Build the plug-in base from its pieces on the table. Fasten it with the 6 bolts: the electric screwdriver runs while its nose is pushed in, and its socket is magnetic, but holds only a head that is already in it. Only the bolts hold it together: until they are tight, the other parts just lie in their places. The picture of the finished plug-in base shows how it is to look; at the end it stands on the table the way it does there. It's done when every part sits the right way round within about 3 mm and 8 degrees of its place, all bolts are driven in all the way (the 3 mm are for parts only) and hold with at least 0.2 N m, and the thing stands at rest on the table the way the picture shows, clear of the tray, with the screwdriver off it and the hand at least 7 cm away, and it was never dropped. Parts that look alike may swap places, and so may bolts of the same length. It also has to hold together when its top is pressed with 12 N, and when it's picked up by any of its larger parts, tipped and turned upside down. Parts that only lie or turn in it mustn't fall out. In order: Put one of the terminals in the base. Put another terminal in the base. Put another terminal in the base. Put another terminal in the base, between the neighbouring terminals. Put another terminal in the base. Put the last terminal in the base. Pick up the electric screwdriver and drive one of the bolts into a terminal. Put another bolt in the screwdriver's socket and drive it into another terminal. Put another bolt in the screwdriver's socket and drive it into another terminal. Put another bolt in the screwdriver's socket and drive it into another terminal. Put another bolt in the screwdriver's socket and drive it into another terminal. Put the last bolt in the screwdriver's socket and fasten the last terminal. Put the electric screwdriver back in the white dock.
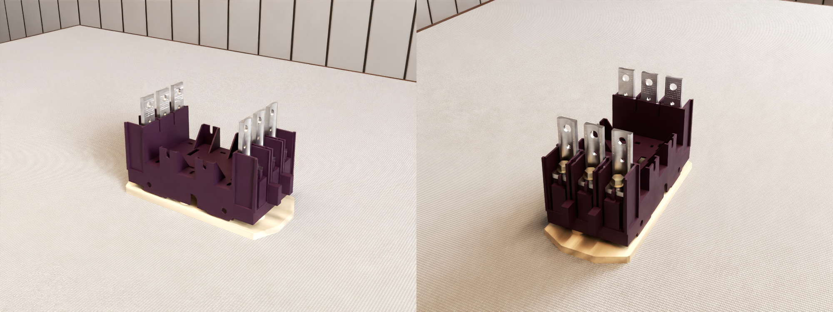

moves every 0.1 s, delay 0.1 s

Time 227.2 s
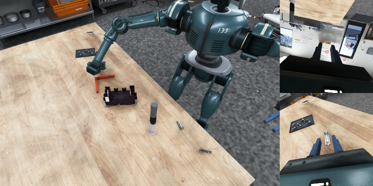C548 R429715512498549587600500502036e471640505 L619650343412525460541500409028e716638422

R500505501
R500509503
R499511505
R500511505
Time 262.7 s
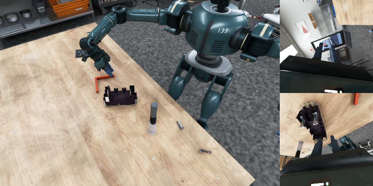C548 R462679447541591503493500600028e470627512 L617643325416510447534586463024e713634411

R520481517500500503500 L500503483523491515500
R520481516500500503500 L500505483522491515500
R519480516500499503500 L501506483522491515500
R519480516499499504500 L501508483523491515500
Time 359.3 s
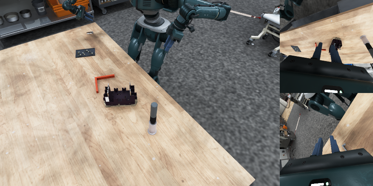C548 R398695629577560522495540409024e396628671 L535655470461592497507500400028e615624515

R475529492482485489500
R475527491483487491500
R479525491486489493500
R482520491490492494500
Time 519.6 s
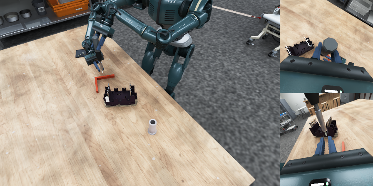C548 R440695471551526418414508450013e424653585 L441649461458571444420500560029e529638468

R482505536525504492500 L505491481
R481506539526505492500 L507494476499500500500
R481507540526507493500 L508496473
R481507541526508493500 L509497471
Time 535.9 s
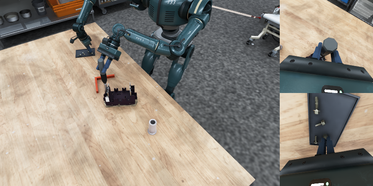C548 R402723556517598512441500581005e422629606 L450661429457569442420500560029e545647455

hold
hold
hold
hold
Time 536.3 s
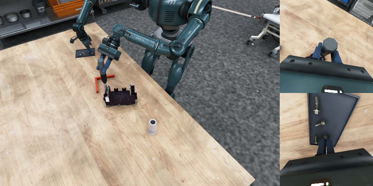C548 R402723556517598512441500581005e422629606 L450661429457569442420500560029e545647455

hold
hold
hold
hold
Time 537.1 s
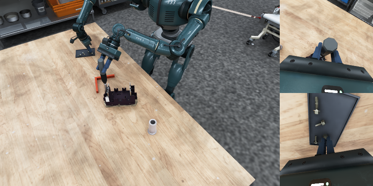C548 R402723556517598512441500581005e422629606 L450661429457569442420500560029e545647455

hold
L503505499
hold
hold
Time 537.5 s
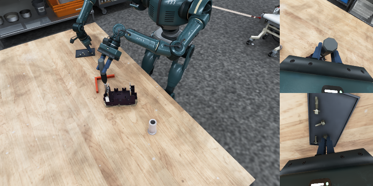C548 R402723556517598512441500581005e422629606 L451661429456569443420499560029e546647454

hold
L500499500
L499498501
hold
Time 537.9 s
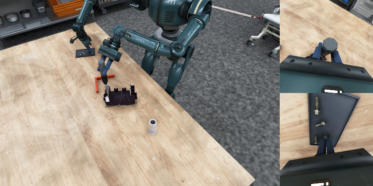C548 R402723556517598512441500581005e422629606 L451662428457570443420500560029e546648454

hold
hold
hold
hold
hold
L500499501
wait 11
L500501500
L500504500
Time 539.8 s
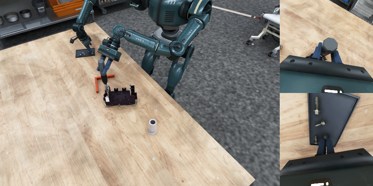C548 R402723556517598512441500581005e422629606 L451662429458570443420500560029e545647455

L500506501
L500506501
L500506501
L500508500
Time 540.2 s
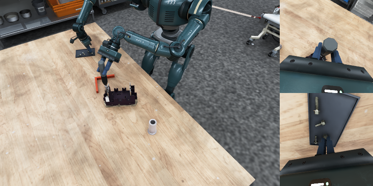C548 R402723556517598512441500581005e422629606 L451664429457570442420501560029e545648455

L500508500
hold
L500507500
hold
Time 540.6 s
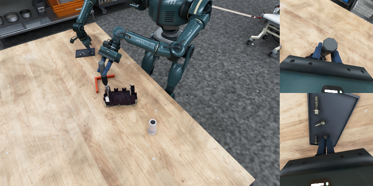C548 R402723556517598512441500581005e422629606 L451665429457570442420501560029e546649455

L500507499
L500508499
hold
hold
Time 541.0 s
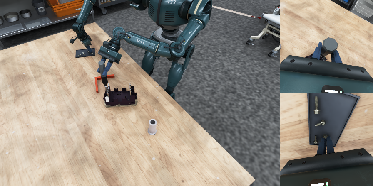C548 R402723557517598512441500581005e422629606 L451665429457570442420501560029e546649455

L500507500
L500508500
hold
hold
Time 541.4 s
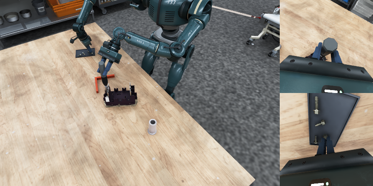C548 R402723556517598512441500581005e422629606 L451666429457569442420501560029e546650455

L500508499
hold
hold
L500508499
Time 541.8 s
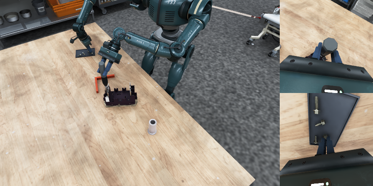C548 R402723557517598512441500581005e422629606 L451666429457569442420501560029e546650455

L500508500501500500500
hold
hold
L499508499
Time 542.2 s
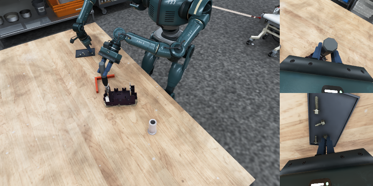C548 R402723556517598512441500581005e422629606 L451666429457569442420501560029e546650455

hold
hold
hold
L500507500
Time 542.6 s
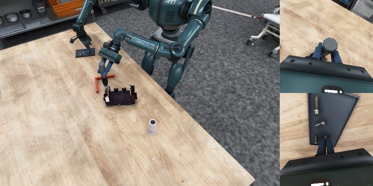C548 R402723557517598512441500581005e422629606 L451666429457569442420501560029e546650455

L500507500
hold
Le486545536
hold
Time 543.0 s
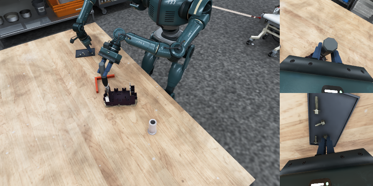C548 R402723557517598512441500581005e422629606 L451667429457569442420500560029e546650455

R499501500
hold
hold
hold
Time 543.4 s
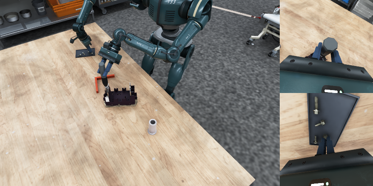C548 R402723557517598512441500581005e422628606 L451666429457569442420500560029e542661464

hold
hold
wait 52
R500498500 L500506500
R499496499 L500504500
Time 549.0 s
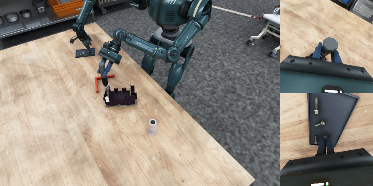C548 R402723557517598512441500581005e422628606 L451666429457569442420500560029e542661464

R500492496498499499500 L500500500
R502489493496497498500 L500497500
R505488486493493497500 L500493500
R509488478489489496500 L500487501
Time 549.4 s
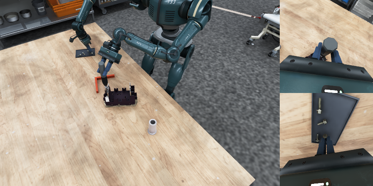C548 R402719555518598509440503580005e423628607 L451666429457569442420500560029e542660464

R515489468485486495500 L500480501
R519491461482483494500 L501481501
R521491455480482495500 L501483500
R521490453478482496500 L500482500
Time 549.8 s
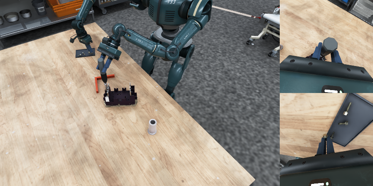C548 R408715542525597494426523563005e422628606 L451659429457570443420500560029e540657463

R521489452478482497500 L499482504500501500500
R521489452478482498500 L498484508500503500500
R521489451477483500500 L496485513500505500500
R521489451476484501500 L494487519500506500500
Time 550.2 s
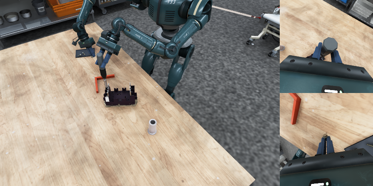C548 R417710522534590472415542530005e421630601 L450652430456570444421500562029e538653463

R522489452476485502500 L492487526500507500500
R522490453476485504500 L491487531500508500500
R521489452475486505500 L491488533500509500500
R520488451475487505500e499513480 L490490535501509500500
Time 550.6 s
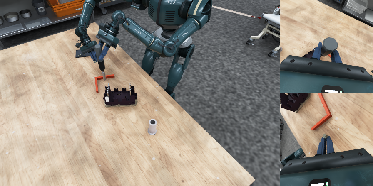C548 R427706501541577451410544494005e420634595 L447647440451570449428500569029e535652465

R519488452475488506500 L490493533501509500500
R519488452475489508500 L490495531500509500500
R518489457476491509500 L491500527500508500500
R517490462477492508500 L492503523500507501500
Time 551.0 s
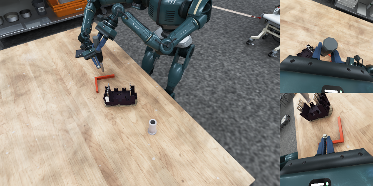C548 R436701480546559434411528463005e420641586 L443644454444571456438500578029e532651469

R513492471480494507500 L495505516500505501500
R511494478484495506500 L497505510500503500500
R507496486489497505500 L499504506500502500500
R505498492494498503500 L500503503e502501498
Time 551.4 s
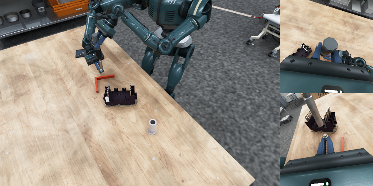C548 R442697467548543423414506450005e423650580 L440646462441570461444499583029e531653471

R502499497497500501500 L500502501
R501499499
hold
hold
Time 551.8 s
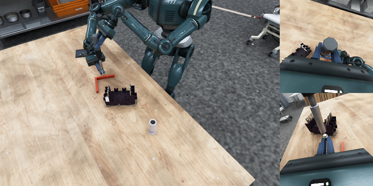C548 R443696464548539421414500448005e423653579 L440647463440570461445499584029e531653471

hold
hold
hold
hold
hold
hold
hold
hold
hold
hold
hold
R500500500
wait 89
L500500500
L500501500
L499504500
L500506499
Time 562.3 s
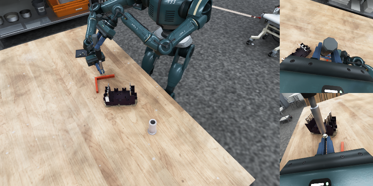C548 R443696464548540421414500448005e423653579 L440648463440570461445499584029e532653471

L500506499
R500499500 L501505500
L501505500
L500505500
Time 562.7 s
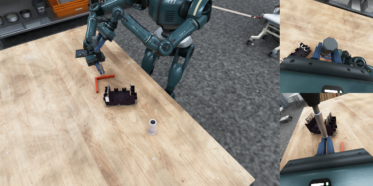C548 R443696464548540421414500448005e423653579 L439650462440570461445499584029e532655471

L500504501
L500503501
L501503501
hold
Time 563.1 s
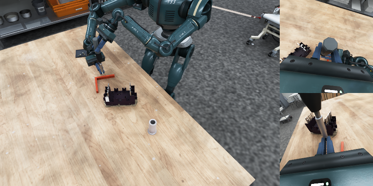C548 R443697465548540422414501448005e423653579 L439652463440570461445500584029e533656471

L500502500
hold
hold
hold
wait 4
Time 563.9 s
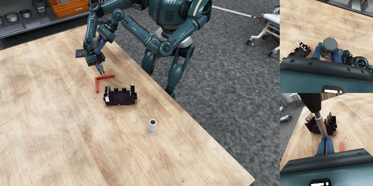C548 R443697464547540422414501448005e423652579 L439653462440570461445500584029e533656471

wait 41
R500499500499499500517
hold
R501500501500500500500
hold
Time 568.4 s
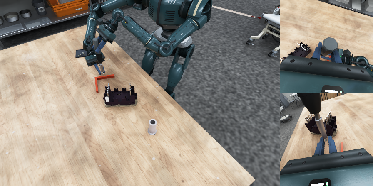C548 R443696464548540422415500448019e423653579 L440653462441571461445500583029e533656471

hold
hold
hold
hold
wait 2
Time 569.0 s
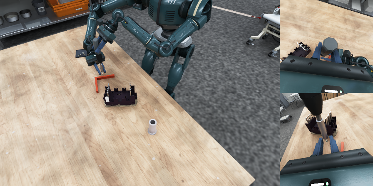C548 R443696464548540422415500448022e423653579 L439653462440570461445499583029e533657471

R500500500
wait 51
R499500501
R498499503 L500497501
R496498507 L501494501
R495497511501499502487 L501490500
R492497518502497507500 L502488497
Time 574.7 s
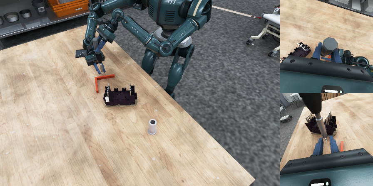C548 R442696466548540422415500448022e423652580 L439652463441570461445499583029e533656471

R489498524503495512500 L503487493
R486501530504493516500 L505489487
R485503534505491520500 L507492480
R483505538507489522500e497476520 L509495473499500501500
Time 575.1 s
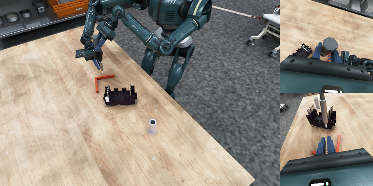C548 R437695476545550427419489442008e421646587 L441648460440570461445499584029e533654469

R481507542508487522500 L511498470
R480507544508486521500 L512500470
R481507544508486520500 L511501471
R480506544508485520500 L510503474499499500500
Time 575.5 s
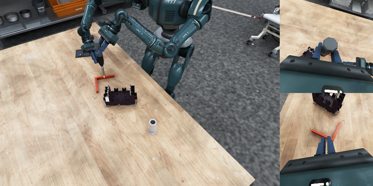C548 R429698493538571440438472427008e421637597 L445647447440570461445499584029e538654464

R480508544509484519500 L509506479
R479510545510483518500 L506507485
R479511545510482517500 L503507491
R479511544511482516500 L502506496
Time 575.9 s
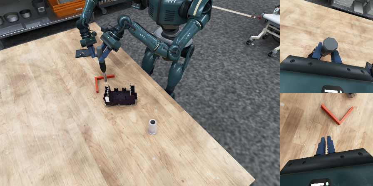C548 R420701512527587458466468412008e423633606 L449649438440569460444500583029e542656461

R479511544512482515500 L501503498
R480511543512482514500 L501501499
R481513542512481513500
R483516538512482511500
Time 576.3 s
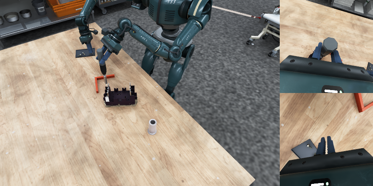C548 R411706531514597478498478402008e425632612 L449652436440569460444500583029e543657461

R486517533511484509500
R488516526510487507500
R492514517507491505500
R495510509504494503500
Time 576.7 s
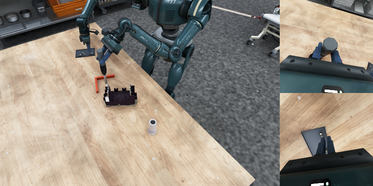C548 R404713545504600496524496403008e425632614 L449652436440569460444500583029e543657461

R498506505502497502500
hold
hold
R500500500
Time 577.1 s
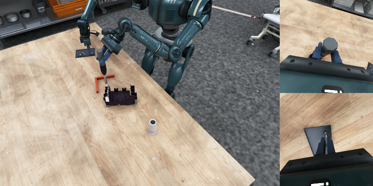C548 R403716548500600500529500404008e425632614 L449652436440569460444500583029e543657461

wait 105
R500500500501500500505
R500501500 L500500500
R499503500 L500502500
R499507501500500500497 L501507500
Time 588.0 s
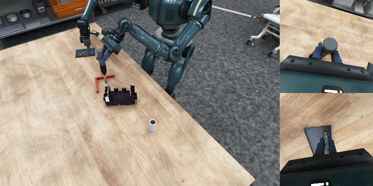C548 R403716548500600501529501404013e425633613 L449652436440569460444500583029e543657461

R500510501500501501500 L502510501
R500510500 L502513501
R500509500 L502514501
R500508500 L501513501
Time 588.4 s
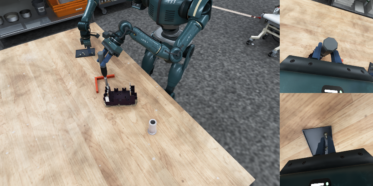C548 R403720548500600501528501404009e425634612 L450656436440569460444500583029e545660461

R500506500 L500510501
R500504500 L500507500
L500505500
L500505500
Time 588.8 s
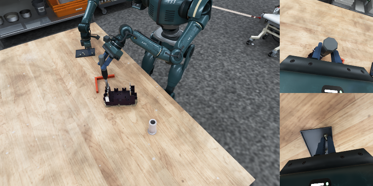C548 R403723548499600501528501404009e425634611 L450660437440569460444500583029e546662462

hold
L500504499
R500500500500500500491
hold
hold
